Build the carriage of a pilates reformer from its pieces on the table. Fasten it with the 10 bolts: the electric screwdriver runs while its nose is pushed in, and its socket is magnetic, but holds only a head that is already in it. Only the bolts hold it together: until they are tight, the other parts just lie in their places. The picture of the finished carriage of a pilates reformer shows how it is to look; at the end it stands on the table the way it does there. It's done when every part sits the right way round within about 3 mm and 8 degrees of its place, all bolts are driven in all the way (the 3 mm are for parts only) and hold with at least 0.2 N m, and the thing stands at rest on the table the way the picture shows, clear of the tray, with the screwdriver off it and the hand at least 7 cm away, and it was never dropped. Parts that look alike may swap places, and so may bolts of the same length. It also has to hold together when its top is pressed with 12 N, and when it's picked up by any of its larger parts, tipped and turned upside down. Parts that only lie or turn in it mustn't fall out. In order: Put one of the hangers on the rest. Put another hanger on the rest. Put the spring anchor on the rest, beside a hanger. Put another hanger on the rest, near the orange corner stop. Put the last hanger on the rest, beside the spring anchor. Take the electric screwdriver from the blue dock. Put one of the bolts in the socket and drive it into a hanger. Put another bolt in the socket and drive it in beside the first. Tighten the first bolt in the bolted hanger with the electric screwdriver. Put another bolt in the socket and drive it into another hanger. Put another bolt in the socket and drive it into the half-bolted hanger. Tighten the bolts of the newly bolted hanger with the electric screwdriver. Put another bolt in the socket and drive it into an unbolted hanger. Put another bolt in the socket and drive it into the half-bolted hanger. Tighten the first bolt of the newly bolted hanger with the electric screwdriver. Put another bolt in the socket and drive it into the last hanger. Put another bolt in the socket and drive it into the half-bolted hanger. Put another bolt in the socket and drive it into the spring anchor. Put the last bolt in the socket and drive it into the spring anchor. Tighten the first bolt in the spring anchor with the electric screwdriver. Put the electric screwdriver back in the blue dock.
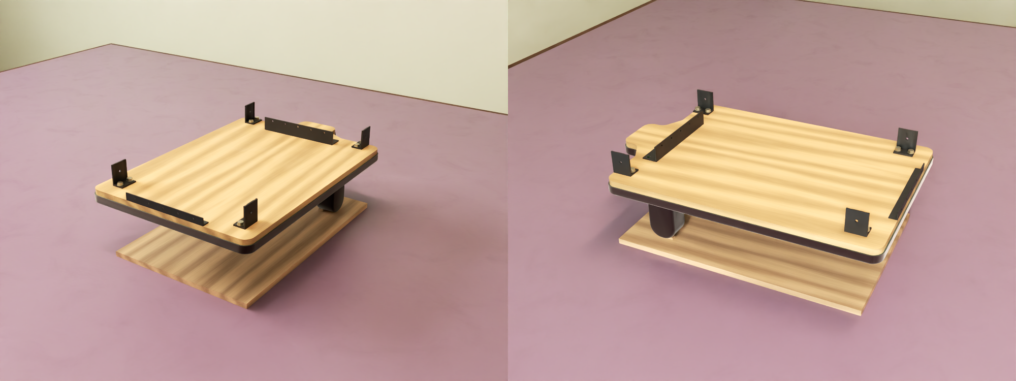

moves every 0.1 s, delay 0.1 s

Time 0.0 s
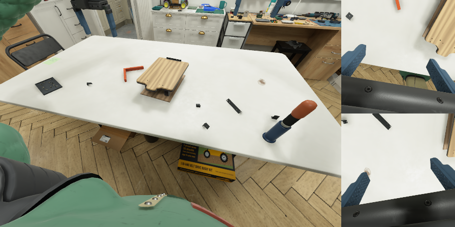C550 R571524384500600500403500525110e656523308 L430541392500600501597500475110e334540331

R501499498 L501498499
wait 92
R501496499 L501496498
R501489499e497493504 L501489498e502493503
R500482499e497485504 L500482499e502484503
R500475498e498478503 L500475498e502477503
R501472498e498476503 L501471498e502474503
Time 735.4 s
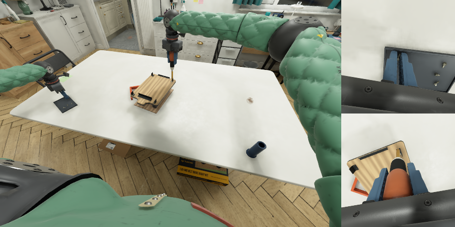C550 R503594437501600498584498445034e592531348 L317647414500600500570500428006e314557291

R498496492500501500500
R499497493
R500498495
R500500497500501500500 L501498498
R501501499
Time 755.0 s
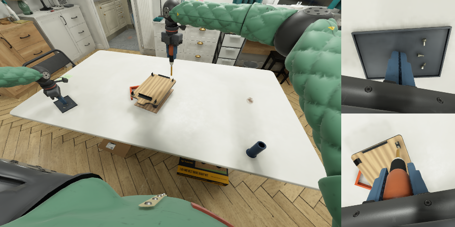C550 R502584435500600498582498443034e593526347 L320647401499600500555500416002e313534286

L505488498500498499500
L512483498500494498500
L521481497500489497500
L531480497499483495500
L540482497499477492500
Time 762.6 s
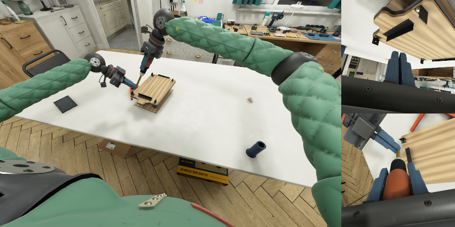C550 R466580396450587495541529586034e606553345 L450608394571570507491499600002e322581301

R502497499
hold
R500498498
hold
hold
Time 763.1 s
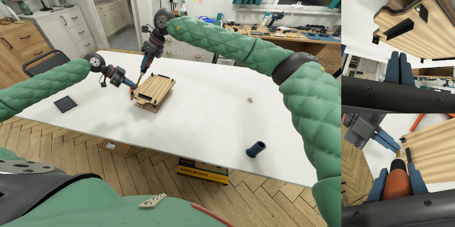C550 R466579396450587495541529586034e606553344 L450607394572569507491499600002e322581301

hold
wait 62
L501497499500500500515
L501498499500500500507
hold
R502496499 L499499498
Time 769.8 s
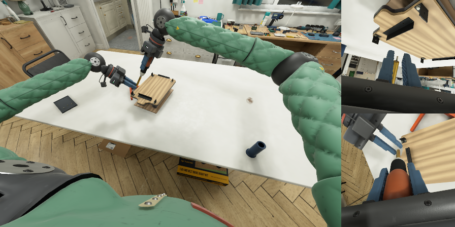C550 R466579396450586495541529586034e606553345 L450607394572570507491499600010e322581301

R503493500 L495497498
R505491504500500499500 L487498499499499501500
R506490509501500497500 L478499499498497503503
R506492518501500495500 L468502499496495505500
R505495529501500493500 L458505499493494507500
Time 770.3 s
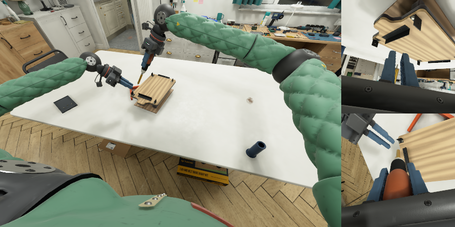C550 R467577398452588495542528586034e605551345 L445607394570571507489501599010e319576298

R503500539502500490500 L450509499492492509500
R502503544503501488500 L448511499492491510500
R501504547503501488500 L446512499492490511500
R501504549502500488500 L447512499492490511500
R502504548502500488500 L447511500492490510500
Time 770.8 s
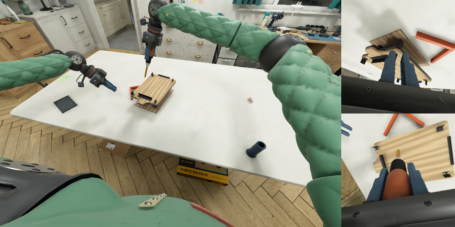C550 R469579422470596497547517587034e591542349 L416614395555583506471512595010e313550290

R502503547503500488500 L445511501492489510500
R502502544503500488500 L444512501493489511500
R502502540503500489500 L445511500494489511500
R502502533503501491500 L447510500494489511500
R501505525502501494500 L448509500495488511500
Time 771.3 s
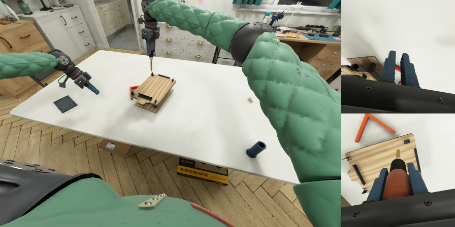C550 R470581446491600500549505587034e564535352 L387621396538592504450517585010e313531285

R501508517501500496500 L448509499495488512500
R502510509501500497500 L449508499496489511500
R502509503 L450509499496489511500
R502505499 L453508500497489510500
R501502498 L456508500498490510500
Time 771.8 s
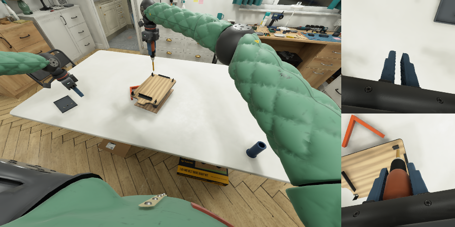C550 R470587453497600501549501587034e552536352 L359627397518598502430512571010e315521284

L458507499498491509500
L462507499498491508500
L466506500499492507500
L472507500499494506500
L478509500499495505500
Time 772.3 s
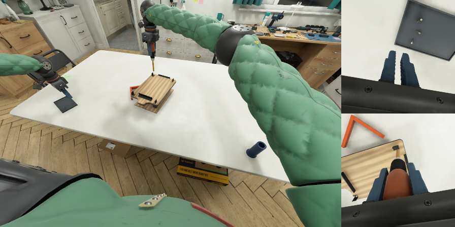C550 R470587453497600501549501587034e552537352 L338632398504600500418503558010e316518285

L485510500500496504500
L491511500500498503500
L496509499500499502500
L499506498
L501502498
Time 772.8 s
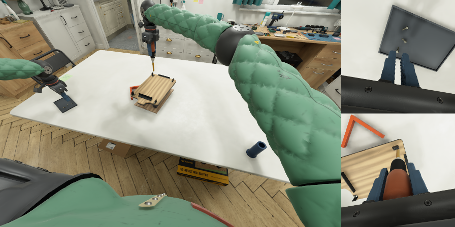C550 R470588453497600501549501587034e552537352 L332638398499600499415500553010e315522286

hold
L501498499
hold
R501498498
hold
hold
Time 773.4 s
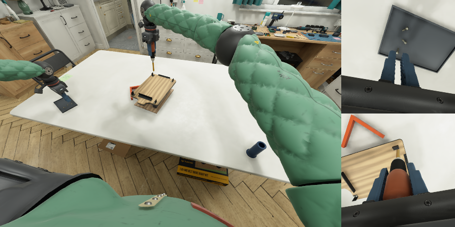C550 R470587453497600501549501587034e552537352 L332639398499600499415500553010e315523287

hold
hold
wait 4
R501499498
R501503498
R500506498
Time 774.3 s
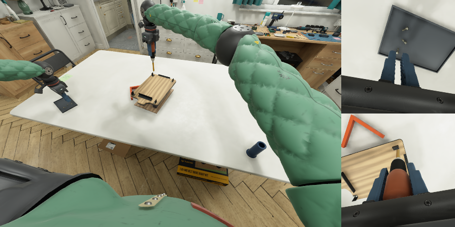C550 R470588453497600501549501587034e552537352 L332639398499600499415500553010e315523287

R501508498
R501508498
R501507499
R500504499
R500501498
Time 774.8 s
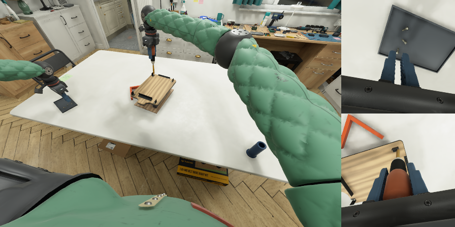C550 R470593454497600501549501587034e552539352 L332639398499600499415500553010e315523287

R501500497
R502499497
R503498498
R502498500
hold
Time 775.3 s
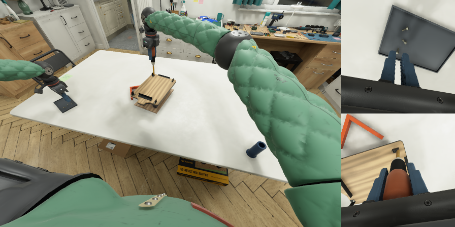C550 R470594453497600501549501587034e553540352 L332639398499600499415500553010e315523287

R499498498
R498498497
hold
R501498497
hold
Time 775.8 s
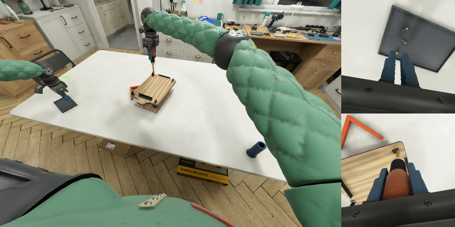C550 R470595454497600501549501587034e552540352 L332639398499600499415500553010e315523287

hold
hold
R502498498
hold
hold
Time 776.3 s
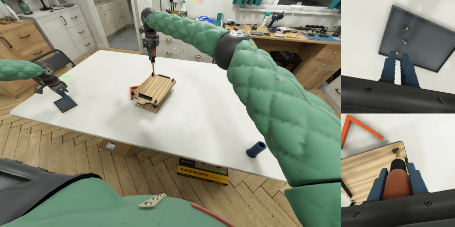C550 R470595453497600501549501587034e552540352 L332639398499600499415500553010e315523287

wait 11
R501498498
R500499499
hold
R500499499
R500499498
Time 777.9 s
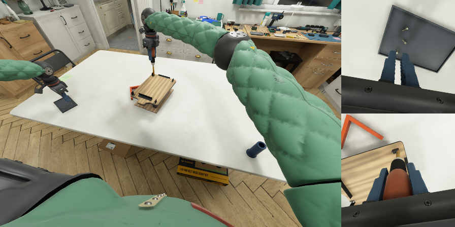C550 R470595454497600501549501587034e552541352 L332639398499600499415500553010e315523287

R500499497
R501499497
R502499497
R503499498
R503498499
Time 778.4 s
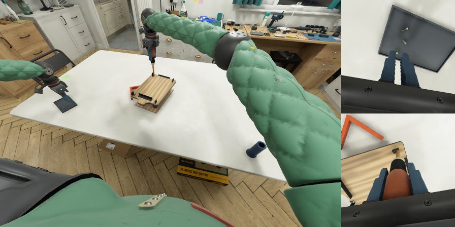C550 R470595454497600501549500587034e552541352 L332639398499600499415500553010e315523287

R502498500
R500498499
hold
R501498497
hold
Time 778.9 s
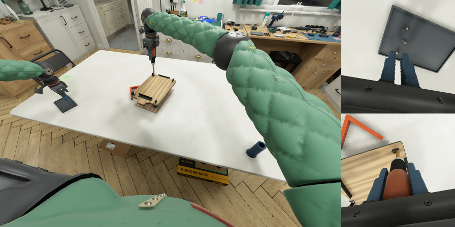C550 R470595454497600501549501587034e551541352 L332639398499600499415500553010e315523287

R501498497
hold
hold
hold
hold
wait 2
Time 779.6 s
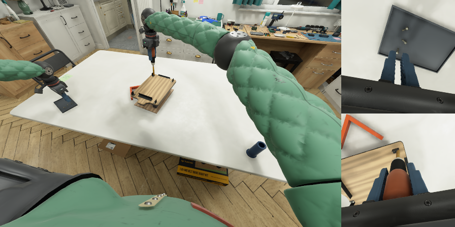C550 R470595454497600501549501587034e552541352 L332639398499600499415500553010e315523287

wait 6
R501497497
hold
hold
R501498498
R501498497
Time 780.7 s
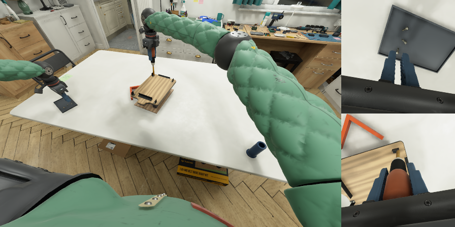C550 R470595453497600501549501587034e552541352 L332639398499600499415500553010e315523287

hold
R502498498
R502498499
R502498500
R501498499
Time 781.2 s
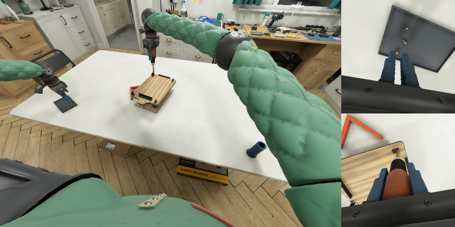C550 R470595453496600501549501587034e553541352 L332639398499600499415500553010e315523287

R500498499
R499498498
R500498497
hold
hold
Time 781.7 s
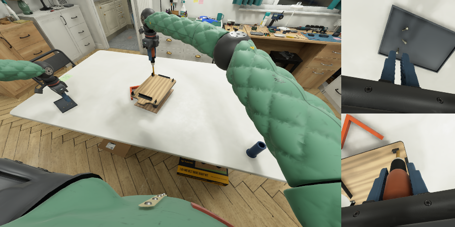C550 R470595453497600501549501587034e552541352 L332639398499600499415500553010e315523287

R501498498500500500500
hold
hold
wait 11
R502499498
R502501499
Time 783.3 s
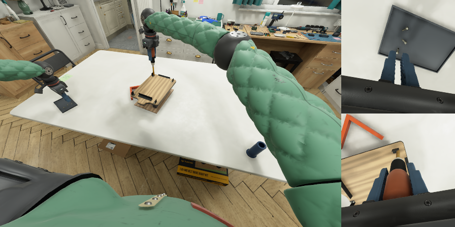C550 R470595453497600501549500587034e552541352 L332639398499600499415500553010e315523287

R502503499
R501504499
R501504499
R501504499
hold
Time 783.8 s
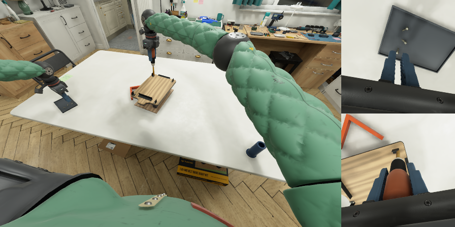C550 R470596454497600501549501587034e551542353 L332639399499600499415500553010e315524287

R501503498
R501503498
hold
R501503498
hold
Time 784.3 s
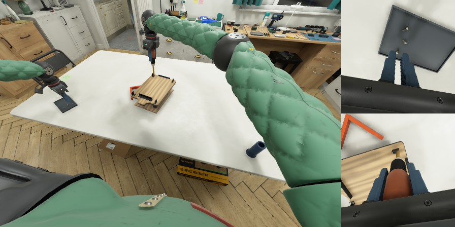C550 R470597454497600501549501587034e551542353 L332639399499600499415500553010e315524287

hold
R501502499
R501502499
hold
hold
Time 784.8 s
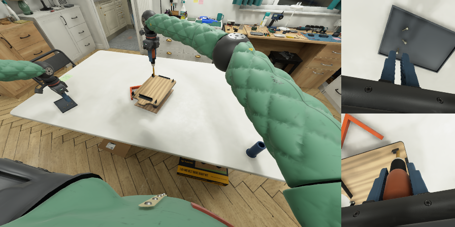C550 R470597454497600500549501587034e551542353 L332639399499600499415500553010e315524287

hold
R501502499
hold
R500502499
hold
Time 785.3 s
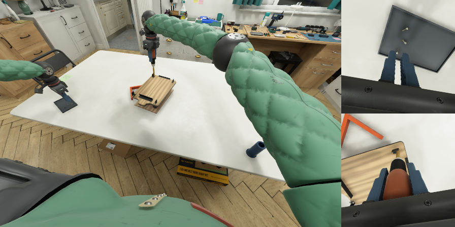C550 R470597454497600500549501587034e551542353 L332639399499600499415500553010e315524287

R500502498
hold
hold
hold
hold
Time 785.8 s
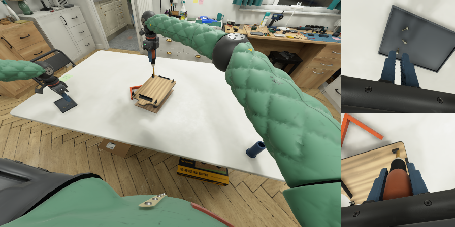C550 R470598454497600500549501587034e551542353 L332639399499600499415500553010e315524287

hold
R500501498
hold
hold
hold
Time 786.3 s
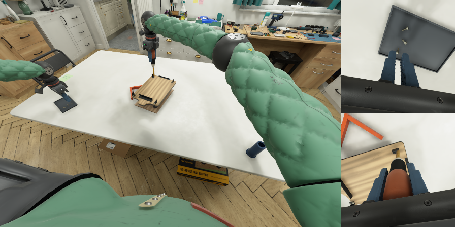C550 R470598454497600500549501587034e551542353 L332639399499600499415500553010e315524287

R501502499
R501501499
R501500499
R501498499
R500495499
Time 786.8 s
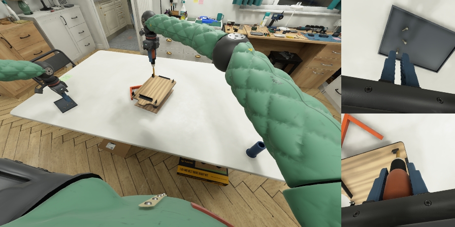C550 R470598454497600500549501587034e551542353 L332639399499600499415500553010e315524287

R500494498
R501495498
hold
R501496499
hold
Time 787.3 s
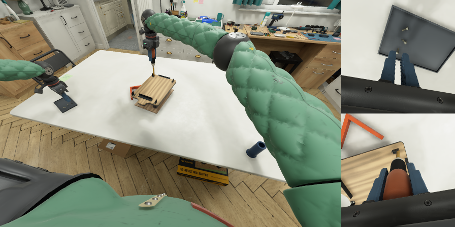C550 R470596454497600500549501587034e551541352 L332639398499600499415500553010e315523287

hold
hold
hold
hold
hold
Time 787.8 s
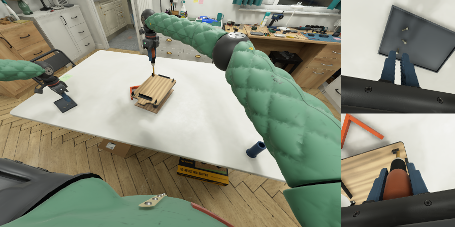C550 R470596454497600500549501587034e551541352 L332639398499600499415500553010e315523287

hold
hold
hold
hold
hold
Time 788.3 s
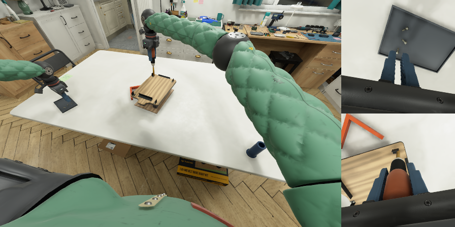C550 R470596454497600500549502587034e551541352 L332639398499600499415500553010e315523287

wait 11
L501500498
R502497498 L501507498
R502496498502499500500 L502512499
R502495498501498500500 L502513499501500500500
L502510499
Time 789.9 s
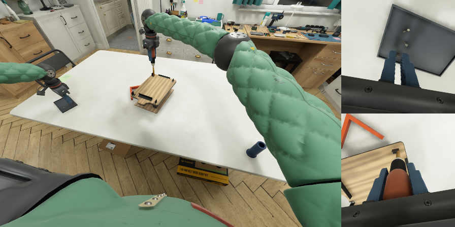C550 R470596453497600500548501587034e552541352 L333643399499600499415500553010e315526287

R502494498 L502508498
R502493498501501500500 L501505498
R502494498
R501496498500499500500
R501497498500499500500 L500498499500500500489
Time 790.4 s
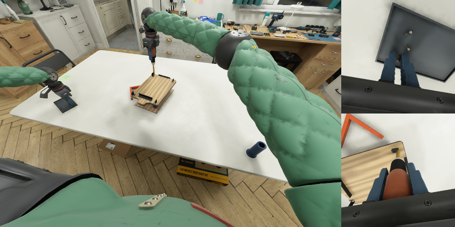C550 R470595453497600501549500587034e553540352 L333647398499600500415499553010e314530288

hold
hold
hold
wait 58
L501497499
L501496501
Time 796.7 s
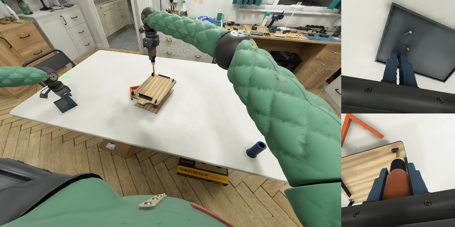C550 R470594453497600501548501588034e552540352 L333647399499600500415500553006e314530288

L501496502
L502497502500500500515
L502498501500500500505
hold
hold
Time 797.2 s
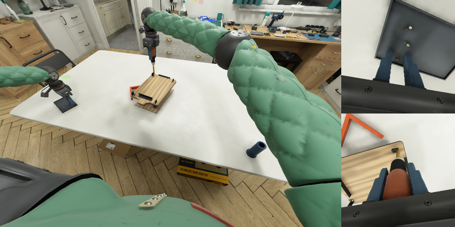C550 R470594453497600501548501588034e553540352 L333647400500600499415500553015e314532288

hold
L499497495
L496497492
L497497493
hold
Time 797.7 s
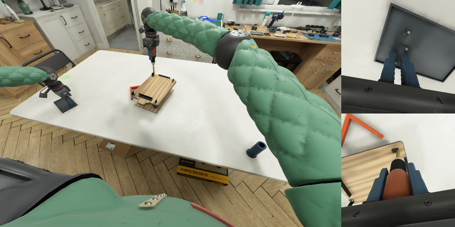C550 R470594453497600501548501588034e553540352 L332647399499600499415500553011e314530288

hold
L500498499501500500489
hold
hold
hold
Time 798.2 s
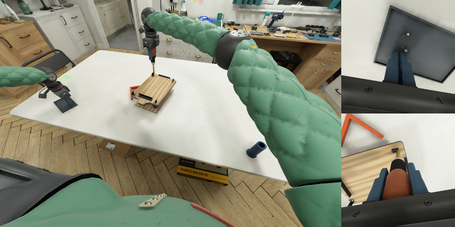C550 R470595453497600501548501588034e553540352 L332647398500600500415500553002e315528287

hold
hold
hold
hold
hold
L501497498
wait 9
L501495499
L502491499
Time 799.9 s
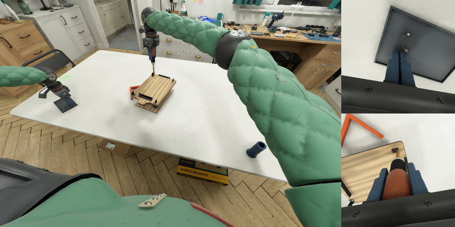C550 R470594453497600501548501588034e553540352 L332647398500600500415500553002e315528287

L509486499500502499500
L517482498500504497500
L528480498501506495500
L538480499502508493500
L548481498502510491500
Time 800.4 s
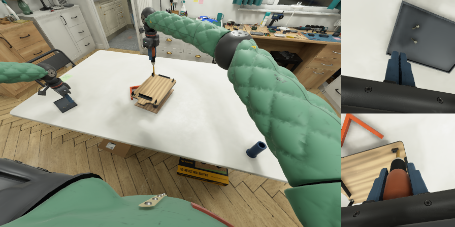C550 R470594453497600501548501588034e553540352 L339640398504600501418503557002e315524286

R501497498 L554482498502512489500
R501494498 L556482497503513489500
R501489498 L555482497504512489500
R501482495501500501500 L556482497504512489500
R502477490500500502500 L558482496505512489500
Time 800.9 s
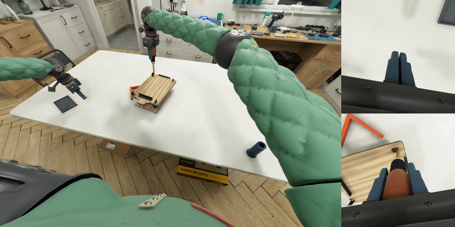C550 R470593453497600501548501588034e552539352 L363632397519598502432512572002e314526285

R503474481499500504500 L559480497505512489500
R502474470499500507500 L558479498506512489500
R504476460499500510500 L556480498506511489500
R505479452498500512500 L557481497507511489500
R506481450497500512500 L555483497507511489500
